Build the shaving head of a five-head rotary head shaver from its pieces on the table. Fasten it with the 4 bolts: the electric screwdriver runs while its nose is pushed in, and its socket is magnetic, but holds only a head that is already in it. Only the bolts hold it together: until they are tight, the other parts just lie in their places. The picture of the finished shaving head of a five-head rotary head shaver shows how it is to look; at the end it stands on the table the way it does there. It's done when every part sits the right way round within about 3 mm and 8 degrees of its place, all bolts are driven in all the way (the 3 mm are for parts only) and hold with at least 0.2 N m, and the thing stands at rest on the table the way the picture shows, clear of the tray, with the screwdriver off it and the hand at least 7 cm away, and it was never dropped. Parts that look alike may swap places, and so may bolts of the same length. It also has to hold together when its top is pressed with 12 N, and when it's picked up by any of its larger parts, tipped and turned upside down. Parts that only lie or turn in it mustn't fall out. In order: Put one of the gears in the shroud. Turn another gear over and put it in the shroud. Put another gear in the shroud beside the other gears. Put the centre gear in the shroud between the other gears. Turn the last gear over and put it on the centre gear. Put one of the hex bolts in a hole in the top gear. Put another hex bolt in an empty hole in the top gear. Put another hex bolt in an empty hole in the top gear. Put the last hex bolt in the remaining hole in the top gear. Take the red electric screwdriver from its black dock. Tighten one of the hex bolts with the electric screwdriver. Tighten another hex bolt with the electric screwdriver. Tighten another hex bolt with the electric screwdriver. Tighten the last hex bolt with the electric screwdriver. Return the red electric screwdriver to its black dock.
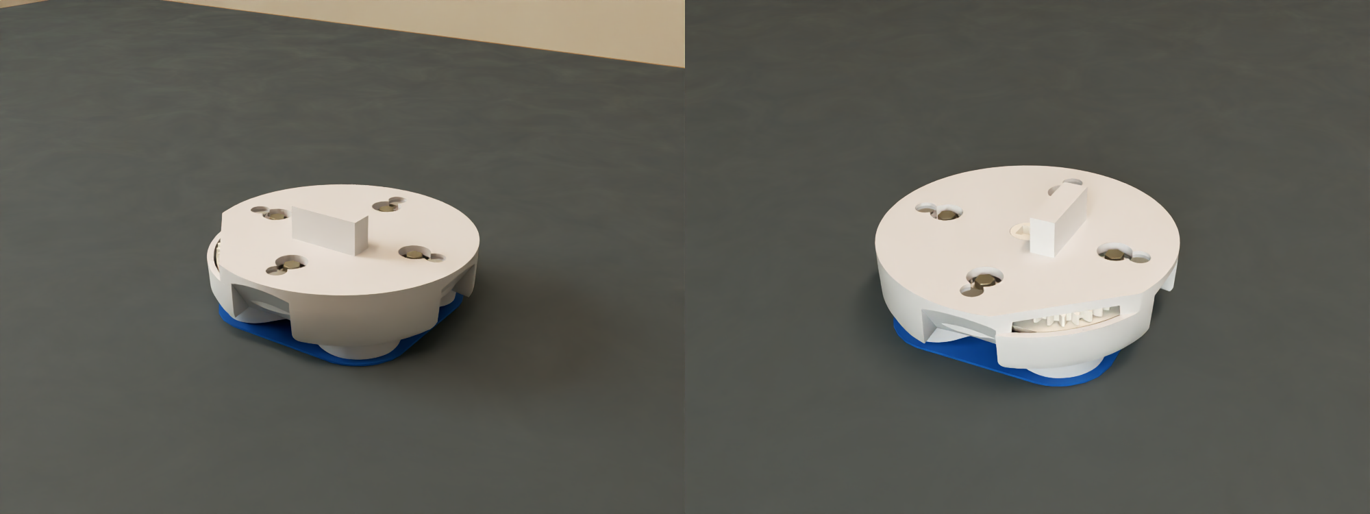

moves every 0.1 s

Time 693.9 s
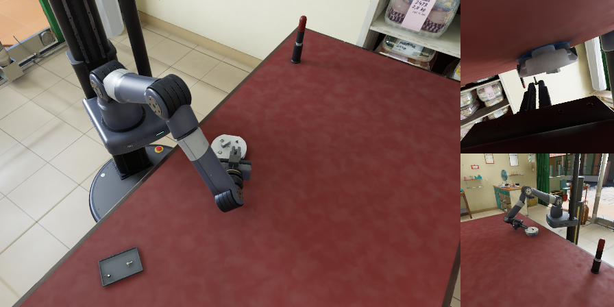C552 R505727433511521597401499511008e459651415

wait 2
R498501500
R498503500500501500500
R498504500
R498504500
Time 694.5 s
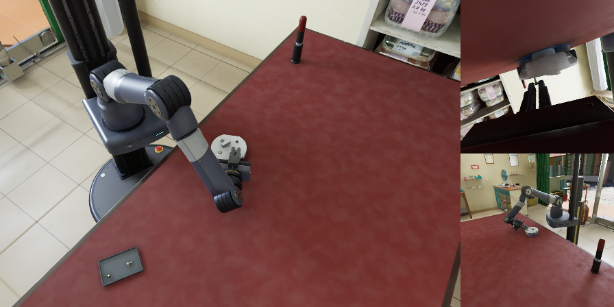C552 R505728433511521597401499512008e459652415

R499504500
R499503500
R499503501
R499503500
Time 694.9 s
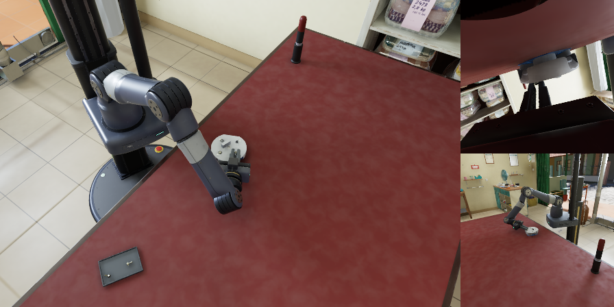C552 R505730433511521597401499512008e459653414

R499499500
hold
hold
hold
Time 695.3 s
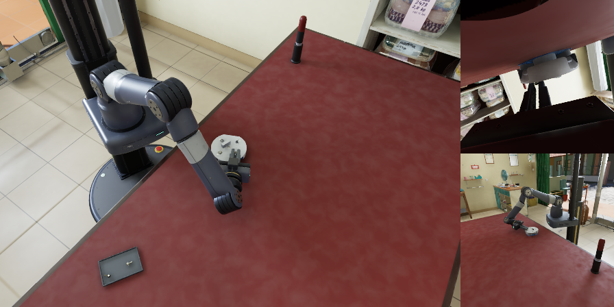C552 R505730433511521597401499512008e459653414

hold
hold
hold
hold
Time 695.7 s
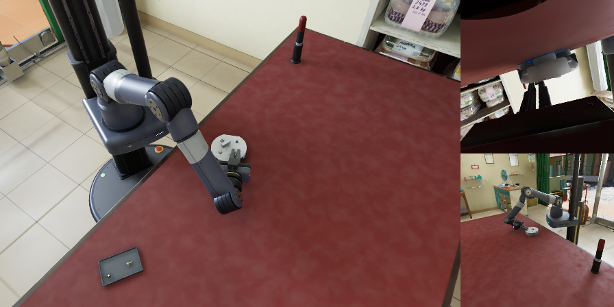C552 R505730433511521597401499512008e459653414

hold
R499500501
R500501501
R499501502
hold
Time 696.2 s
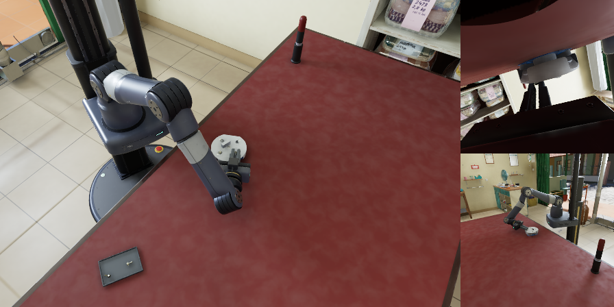C552 R505730433511521597401499512008e459653414

R498500501
hold
R498499499
R498500499
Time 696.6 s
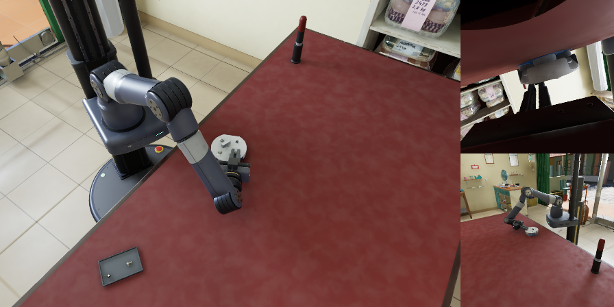C552 R505730433511521597401499512008e459653414

R499500499
R500500499
R500500500
hold
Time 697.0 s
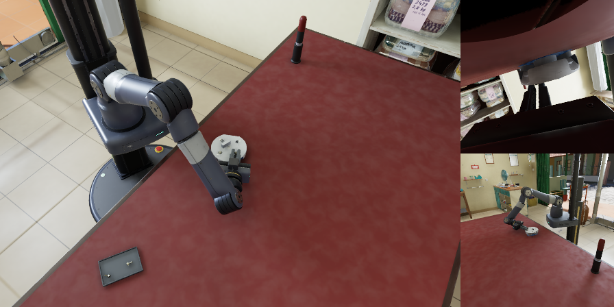C552 R505730433511521597401499512008e459654414

R499500501
hold
hold
R498500500
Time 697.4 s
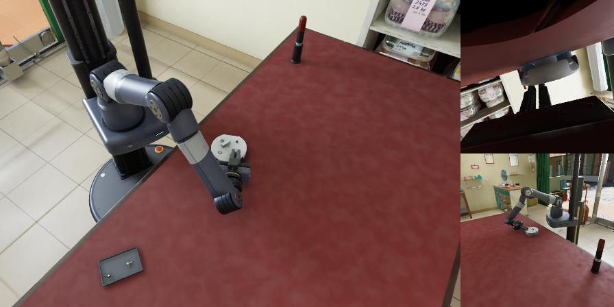C552 R505731433511521597401499512008e459654414

hold
hold
R499499500
hold
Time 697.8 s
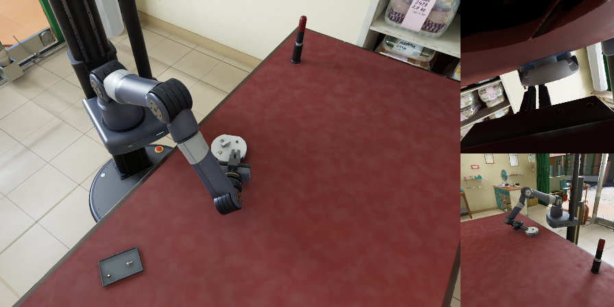C552 R505731433511521597401499512008e459654414

hold
R499499500500500499515
R499498500500500499506
hold
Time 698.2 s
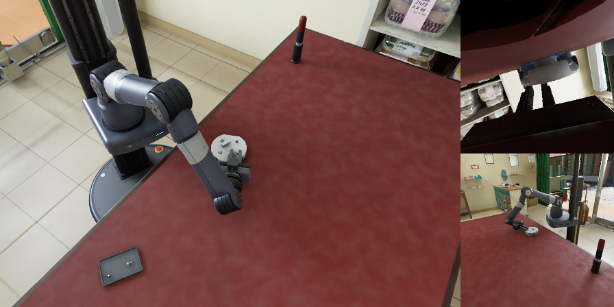C552 R505731433512521597401500512015e459654414

hold
hold
hold
hold
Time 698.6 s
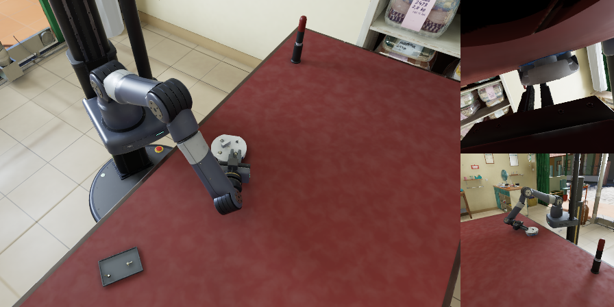C552 R505731433512521597401500512014e459654414

hold
hold
hold
hold
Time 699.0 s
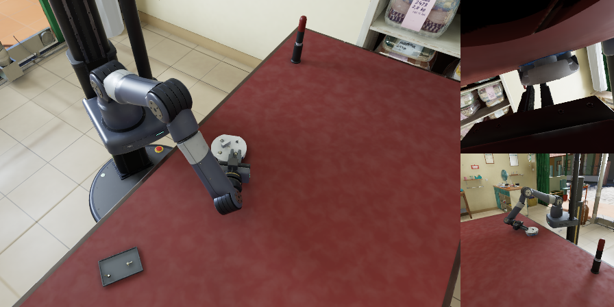C552 R505731433512521597401500512014e459654414

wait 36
R499497501
R499493500
R498487500
R497482498499500498500
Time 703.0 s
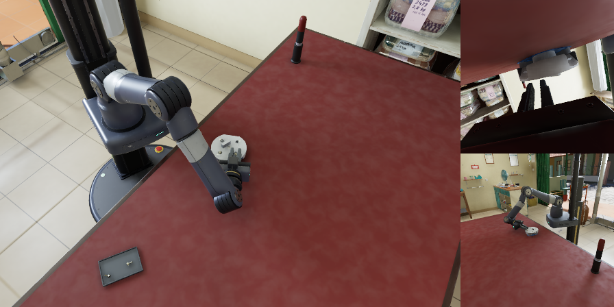C552 R505728433511521597401500512014e458651415

R494480493497500495500
R489481488494499492500
R483486482490498488500
R479491476488497484500
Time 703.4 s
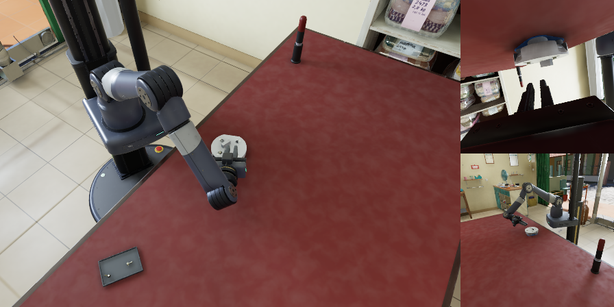C552 R500720428513528595401513510014e453643415

R477496472486496482500
R476500471484495481500
R475501471484495481500
R475501471484495482500
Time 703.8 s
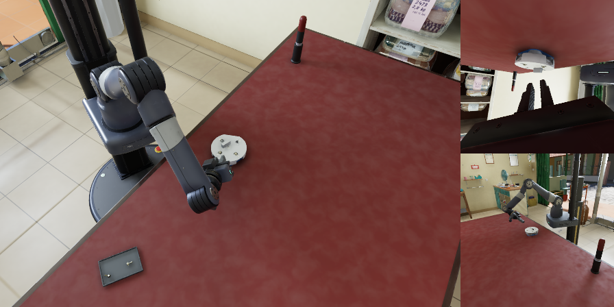C552 R490720415518545588409541498014e443635413

R475501472483494484500
R475501471482493484500
R475501471483491485500
R475501470483490486500
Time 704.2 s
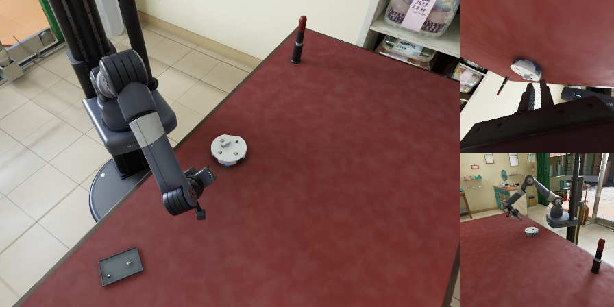C552 R479721402522561576423559476014e434629413

R475502470482488486500
R475502470482487487500
R475503471482487489500
R475502471482486490500
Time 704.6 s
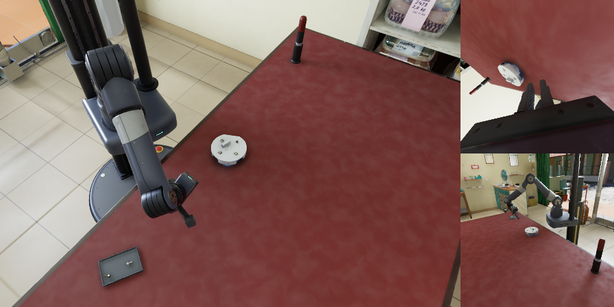C552 R469722389523575562442562447014e427625413

R475502471483484491500
R476502471483484492500
R476502471483483493500
R475502471484482494500
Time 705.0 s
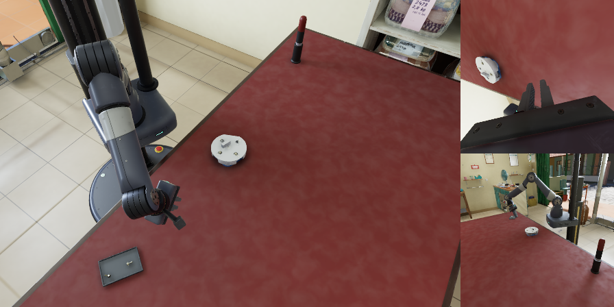C552 R458723375520586546467550420014e422623413

R476502471484482496500
R476502471484481496500
R475502471485480497500
R475503471486479499500
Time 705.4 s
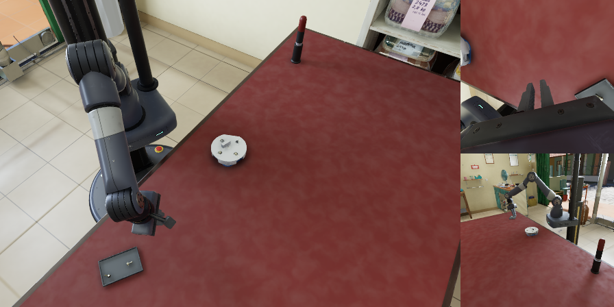C552 R447724362515594530495531405014e418622412

R475503471487479500500
R476503471488478500500
R476504472488478501500
R476505472488479502500
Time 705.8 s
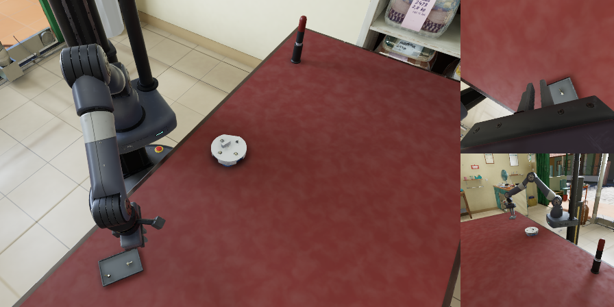C552 R437726349507598516527514405014e415624410

R477507473489480503500
R480509477491482503500
R485511482493486502500
R490513489495491502500
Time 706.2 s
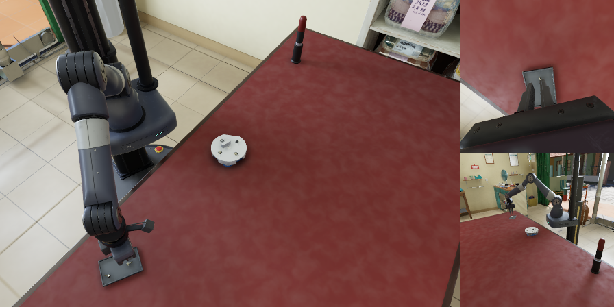C552 R428730339501600504551503414014e413626407

R495511495497496501500
R498508498498499500500
hold
hold
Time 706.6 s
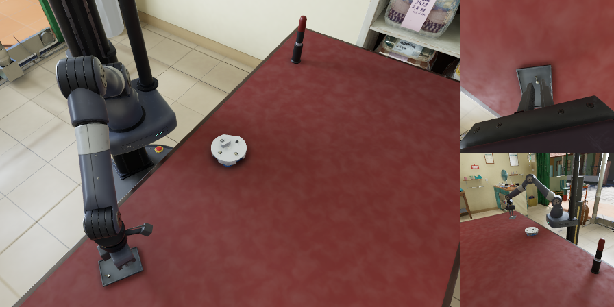C552 R427734337500600501555501416014e413628406

hold
hold
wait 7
R499501501
R498504500
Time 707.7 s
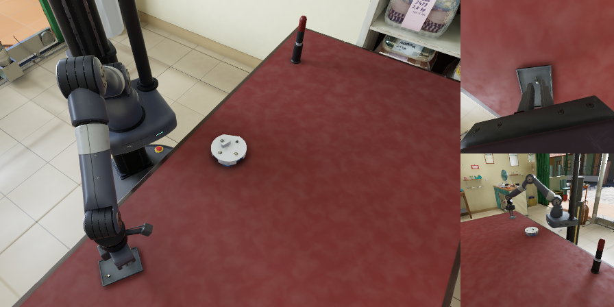C552 R426735337500600501554501416014e413628406

R496508499500499500500
R494511498
R495511498
R497509499
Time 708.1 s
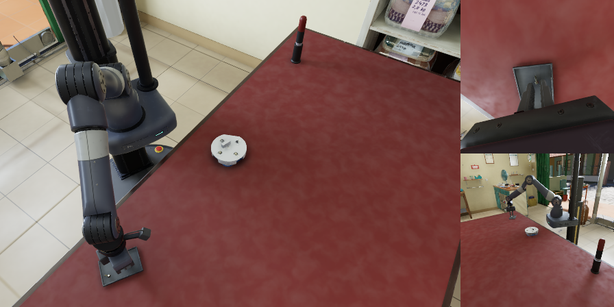C552 R425739336500600501555501417014e412630403

R498507500
R499504501
R499501501
hold
hold
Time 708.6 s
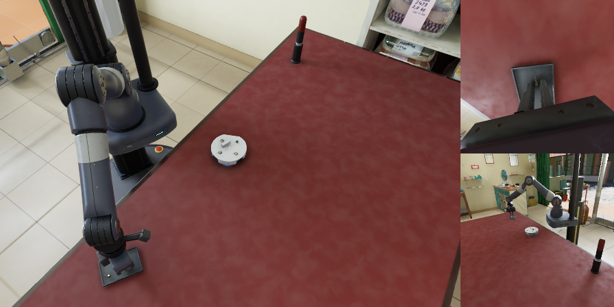C552 R424741336500600501555501417014e412632402

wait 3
R500500500
R500501500
R500502501
R500502501
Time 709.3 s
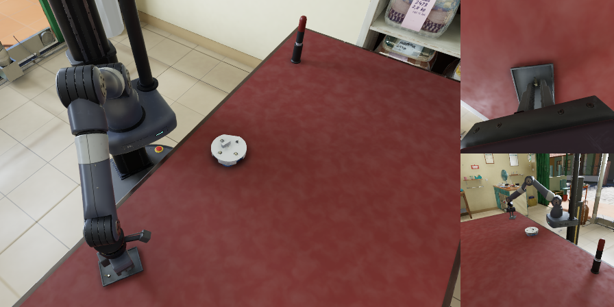C552 R424742336500600500555501417014e412632402

R500499501
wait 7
R499499500
R499499500499500500486
hold
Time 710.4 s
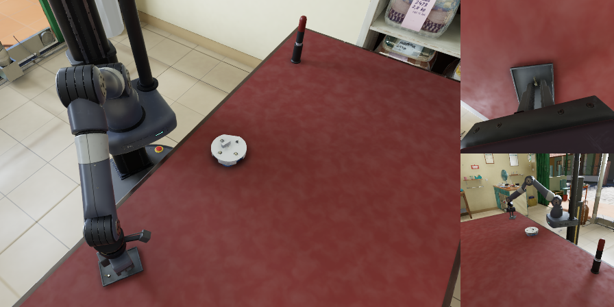C552 R424742336500600500555500417014e412632402

R499499501500500500500
hold
hold
hold
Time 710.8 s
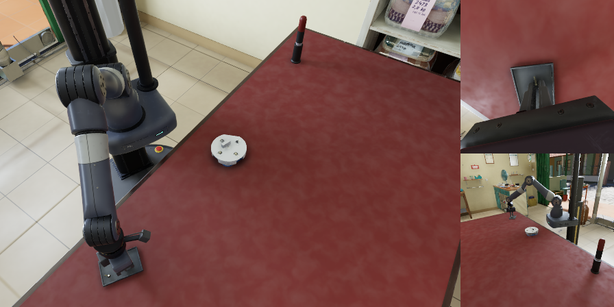C552 R424742336500600500555500417009e412632402

hold
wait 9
R500497501
R500493501
R501486502
